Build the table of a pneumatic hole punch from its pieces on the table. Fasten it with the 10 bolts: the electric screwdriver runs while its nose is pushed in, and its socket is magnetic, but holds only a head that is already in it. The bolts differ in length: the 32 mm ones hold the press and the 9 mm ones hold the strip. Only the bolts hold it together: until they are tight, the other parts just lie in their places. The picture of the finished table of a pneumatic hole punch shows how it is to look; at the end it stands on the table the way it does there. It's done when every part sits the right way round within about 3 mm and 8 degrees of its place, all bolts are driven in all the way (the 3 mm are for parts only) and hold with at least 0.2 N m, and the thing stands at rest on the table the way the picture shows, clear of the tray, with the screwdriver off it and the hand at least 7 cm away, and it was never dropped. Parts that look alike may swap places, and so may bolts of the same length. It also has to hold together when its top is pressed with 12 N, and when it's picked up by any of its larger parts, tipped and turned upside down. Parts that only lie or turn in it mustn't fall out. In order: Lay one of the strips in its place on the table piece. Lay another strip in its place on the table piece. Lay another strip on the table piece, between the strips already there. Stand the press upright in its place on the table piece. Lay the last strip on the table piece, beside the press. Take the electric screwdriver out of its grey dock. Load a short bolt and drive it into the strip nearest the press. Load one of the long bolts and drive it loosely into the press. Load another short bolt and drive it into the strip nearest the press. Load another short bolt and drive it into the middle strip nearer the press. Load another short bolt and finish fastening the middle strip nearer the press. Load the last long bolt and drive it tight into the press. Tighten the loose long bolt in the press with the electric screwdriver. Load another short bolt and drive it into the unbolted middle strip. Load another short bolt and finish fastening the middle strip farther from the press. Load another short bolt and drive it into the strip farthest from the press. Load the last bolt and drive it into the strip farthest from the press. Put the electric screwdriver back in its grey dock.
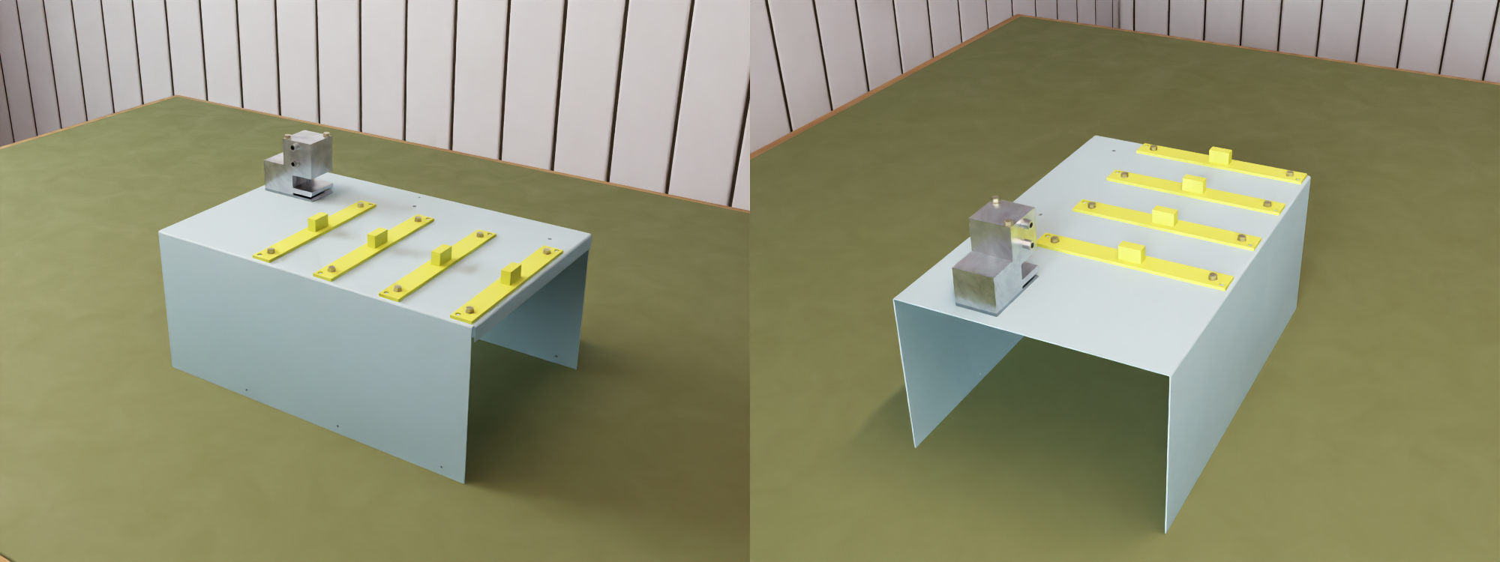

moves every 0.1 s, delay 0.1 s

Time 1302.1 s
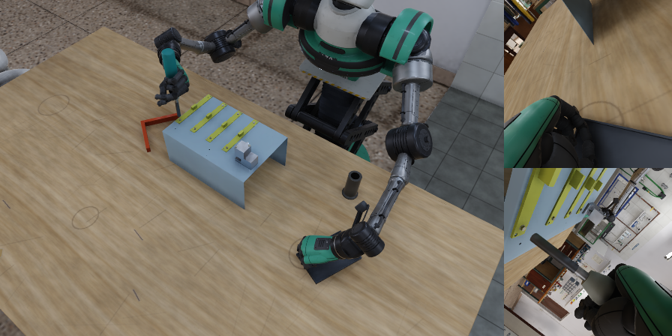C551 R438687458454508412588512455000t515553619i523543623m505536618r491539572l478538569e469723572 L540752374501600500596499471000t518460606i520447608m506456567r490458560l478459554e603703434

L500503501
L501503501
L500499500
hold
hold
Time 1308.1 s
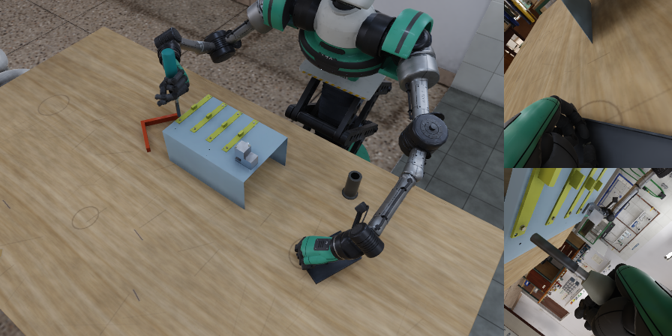C551 R438687458454508412589512455000t515553619i523543623m505536618r491539572l478538569e469724572 L540753374500600500596500471002t518466606i518440607m506457574r490460566l479461560e609693430

hold
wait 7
L500497501
L501493501
L501487501
L501480501
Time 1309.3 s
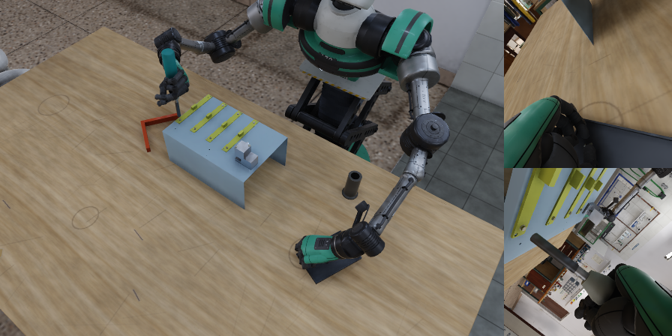C551 R438687458454508412589512455000t515553619i523543623m505536618r491539572l478538569e469724572 L540751375500600500596500471002t518466606i518440607m506457574r490460566l479461560e609693430

L500477501
L500478498
L499482495499500500500
L498491492
L498497492
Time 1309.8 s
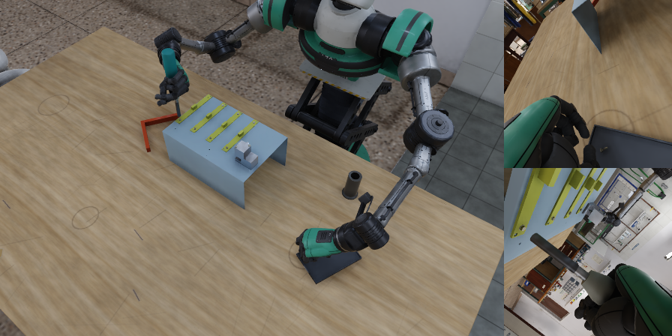C551 R438687458454508412588512455000t515553619i523543623m505536618r491539572l478538569e469724572 L539741373500600499596500471002t518466606i518440607m506457574r490460566l479461560e610689429

L498500496
hold
hold
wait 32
L501500501
Ri492480487 L501504502500501500500
